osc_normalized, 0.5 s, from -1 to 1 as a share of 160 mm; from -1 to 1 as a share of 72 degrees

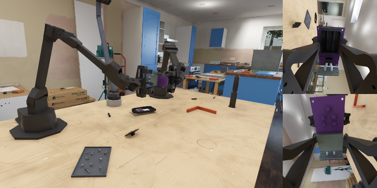R 337 -16 216, 0 100 -1, 0 -1 -100, 62. L 370 13 215, 1 -100 1, 0 1 100, 38. Camera 836 -689 337, -64 74 -23, 75 66 4

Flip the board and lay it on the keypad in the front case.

[0.005, -0.172, 0.004, 0.001, -0.004, 0.001, -0.88, 0.000, 0.000, 0.000, 0.000, 0.000, 0.000, 0.00]
